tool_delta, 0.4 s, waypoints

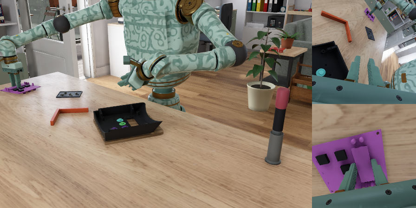R -731 503 1552, 6 100 -4, -85 7 53, 33. L -129 358 1151, -67 44 60, 34 -52 78, 18. Base. Camera 1284, 0 37 93, 100 0 0

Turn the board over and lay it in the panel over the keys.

R501486445503500501467 L522507507493506471500
